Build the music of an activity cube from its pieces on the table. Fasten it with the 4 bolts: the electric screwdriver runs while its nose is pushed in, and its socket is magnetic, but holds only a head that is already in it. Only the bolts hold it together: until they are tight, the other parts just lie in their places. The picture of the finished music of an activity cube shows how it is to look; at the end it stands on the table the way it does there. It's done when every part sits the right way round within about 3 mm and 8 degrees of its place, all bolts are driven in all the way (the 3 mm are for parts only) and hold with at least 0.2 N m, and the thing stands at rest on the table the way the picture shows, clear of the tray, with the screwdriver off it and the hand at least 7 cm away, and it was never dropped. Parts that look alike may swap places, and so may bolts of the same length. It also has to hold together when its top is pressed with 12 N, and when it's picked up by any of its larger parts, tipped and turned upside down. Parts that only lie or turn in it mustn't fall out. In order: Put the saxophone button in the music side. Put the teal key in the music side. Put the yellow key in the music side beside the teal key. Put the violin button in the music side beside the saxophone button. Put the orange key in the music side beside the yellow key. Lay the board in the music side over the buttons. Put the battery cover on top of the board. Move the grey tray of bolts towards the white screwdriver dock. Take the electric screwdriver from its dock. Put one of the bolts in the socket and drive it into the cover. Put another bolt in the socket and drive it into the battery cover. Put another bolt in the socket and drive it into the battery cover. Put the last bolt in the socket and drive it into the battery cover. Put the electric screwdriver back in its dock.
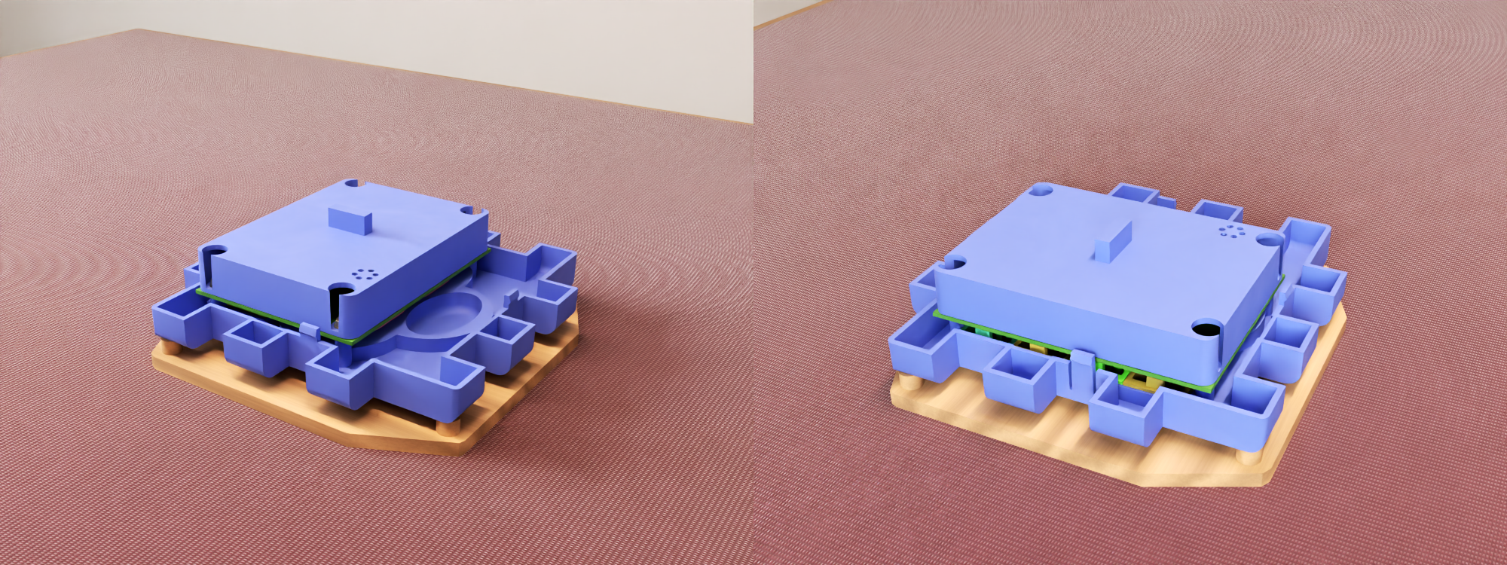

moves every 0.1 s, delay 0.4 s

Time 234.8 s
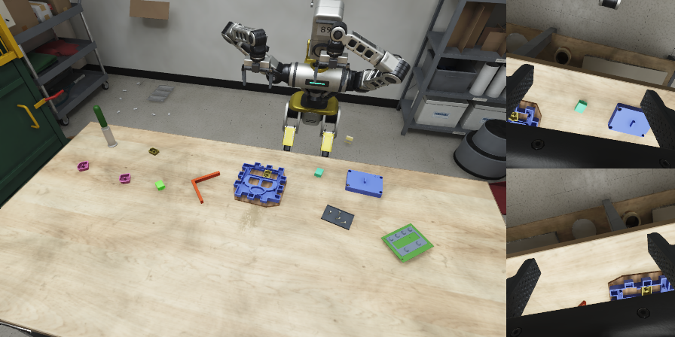C545 R506675560500600500597500477110e476639623 L584665549500600500597500477110e646643535

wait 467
R500498500 L500498500
R500493500e500493500 L500493500e500493500
R500487500e500487500 L500487500e500487500
R500482500e499481500 L500482500e501481499
R500478500e499477500 L500478500e500477499
R500474500e499472500 L500474500e500473499
R500470500e499469500 L500470500e500469499
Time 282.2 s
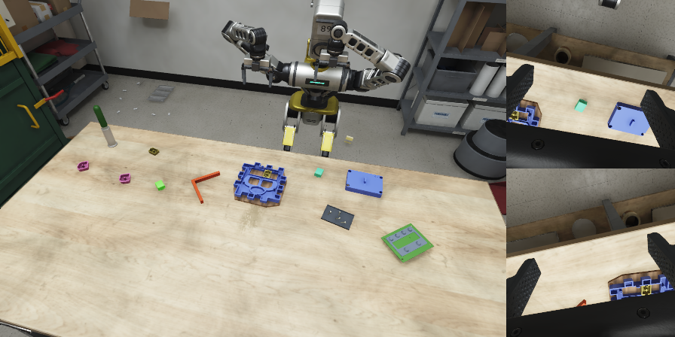C545 R506672560500600500597500477110e476636623 L584661549500600500597500477110e646640535

R500467500e498465500 L500467500e501465498
R500466500e496461500 L500466500e501462496
R500465500e494458500 L500465500e501460494
R500466500e491456499 L500466500e501459490
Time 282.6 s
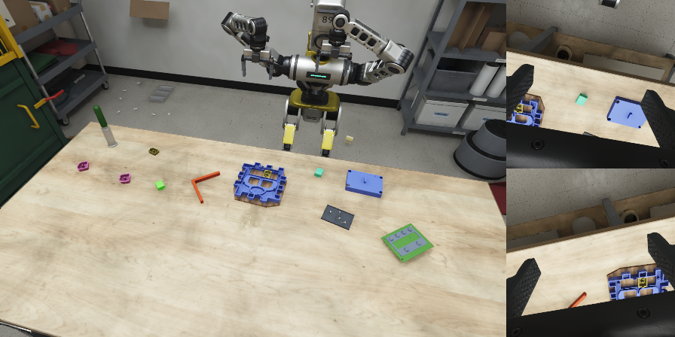C545 R506660560500600501597500477110e477625623 L584650549500600500597500477110e646630536

R500468500e489455499 L500468500e500460486
R500471500e486455500 L500470500e500462482
R500474500e485456500 L500473500e499465479
R500479500e483460500 L500477500e499469478
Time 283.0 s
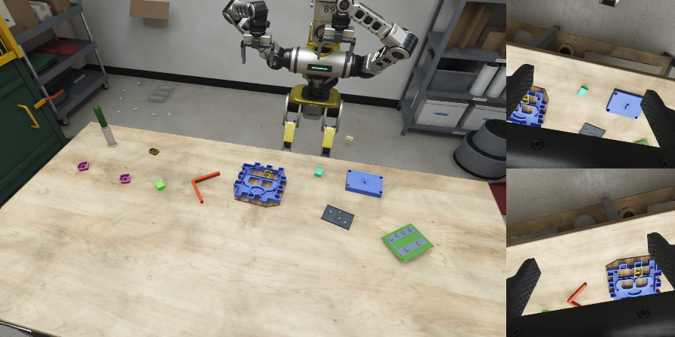C545 R506647560500600501597500477110e479615623 L584637549500600500597500477110e646619538

R500484500e483465500 L501482500e499474477
R500490500e483471500 L500489500e499480477
R500496500e485479500 L500495500e499487480
Re488486500 L500499500e500492485
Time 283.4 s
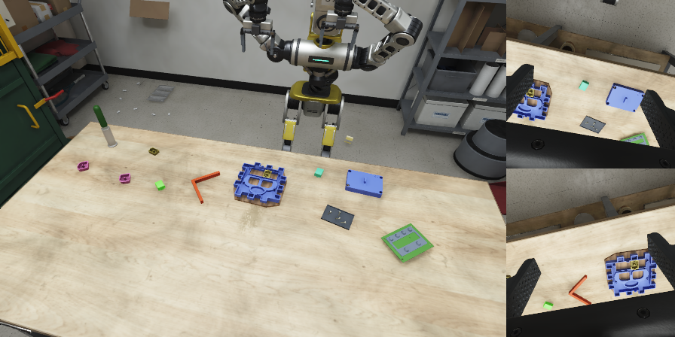C545 R506634560500600501597500477110e480604623 L584624549499600500597501477110e647607540

hold
hold
hold
hold
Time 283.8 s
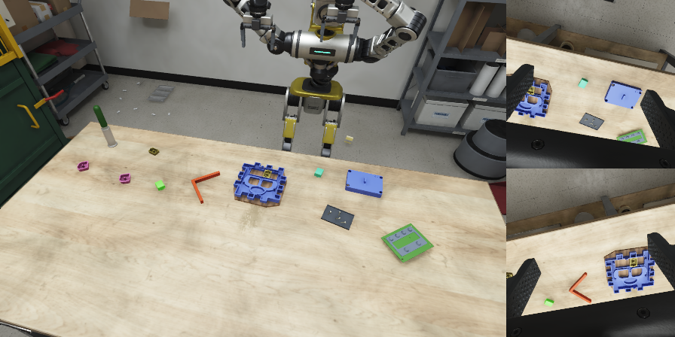C545 R506631560500600501597500477110e477595623 L584620549500600500597500477110e646600536

hold
hold
B500500498
R499499502 L499499500 B500500493
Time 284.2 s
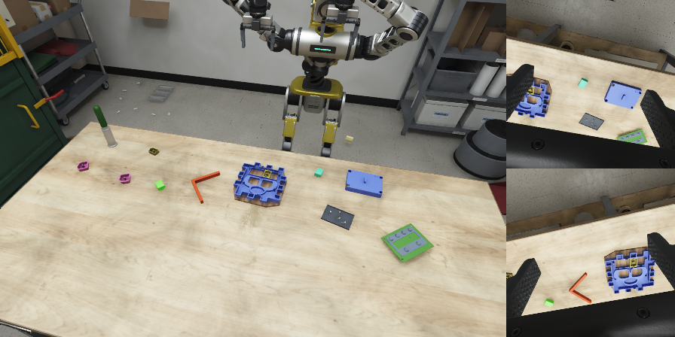C545 R506631560500600501597500477110e476595623 L584621549500600500597500477110e646600535

R497499505500502500500 L496500500500502500500 B500500486
R494500508500503500500 L493500501500503500500 B500500478
R493500509500503500500 L492500501500503500500 B500500470
R493500510500503500500 L492500501500503500500 B500500462
R494500511500503500500 L492500502500503500500 B500500455
